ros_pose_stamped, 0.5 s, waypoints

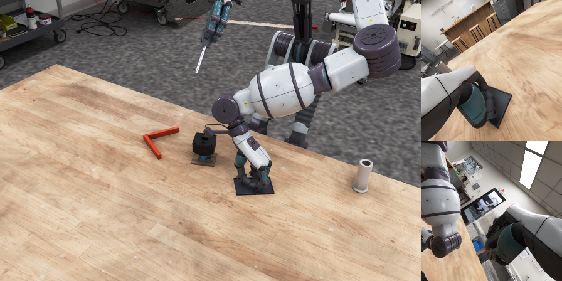R 616 -22 1158, 68 7 -73, 53 63 56, 24, tips 13 34 152, 34 77 154, 9 80 155. L 719 199 761, 5 0 -100, -4 -100 0, 0, tips 24 -50 132, 28 -67 134, 9 -55 81. Base. Camera 1772 676 1699, -71 -42 -56, -52 85 3
right_pose: {position: {x: 0.6162, y: -0.0223, z: 1.1579}, orientation: {x: 0.387, y: 0.845, z: 0.188, w: 0.318}}
right_gripper: {position: 0.0240}
right_thumb: {thumb_x: 0.0134, thumb_y: 0.0340, thumb_z: 0.1524}
right_index: {index_x: 0.0343, index_y: 0.0766, index_z: 0.1542}
right_middle: {middle_x: 0.0089, middle_y: 0.0803, middle_z: 0.1546}
left_pose: {position: {x: 0.7195, y: 0.1985, z: 0.7609}, orientation: {x: -0.999, y: 0.021, z: -0.025, w: 0.000}}
left_gripper: {position: 0.0000}
left_thumb: {thumb_x: 0.0245, thumb_y: -0.0502, thumb_z: 0.1324}
left_index: {index_x: 0.0277, index_y: -0.0665, index_z: 0.1343}
left_middle: {middle_x: 0.0088, middle_y: -0.0553, middle_z: 0.0813}
base: {forward: 0.0000, left: 0.0000, turn_left: 0.000}

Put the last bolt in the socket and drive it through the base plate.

right_pose: {position: {x: 0.6165, y: -0.0224, z: 1.1588}, orientation: {x: 0.387, y: 0.845, z: 0.187, w: 0.318}}
right_gripper: {position: 0.0095}
right_thumb: {thumb_x: 0.0189, thumb_y: 0.0650, thumb_z: 0.1424}
right_index: {index_x: 0.0320, index_y: 0.0620, index_z: 0.1492}
right_middle: {middle_x: 0.0077, middle_y: 0.0643, middle_z: 0.1479}
left_pose: {position: {x: 0.7195, y: 0.1985, z: 0.7849}, orientation: {x: -0.999, y: 0.018, z: -0.027, w: 0.001}}
left_thumb: {thumb_x: 0.0247, thumb_y: -0.0519, thumb_z: 0.1317}
left_index: {index_x: 0.0278, index_y: -0.0655, index_z: 0.1337}
left_middle: {middle_x: 0.0088, middle_y: -0.0553, middle_z: 0.0825}
base: {forward: 0.0001, left: 0.0000, turn_left: 0.000}
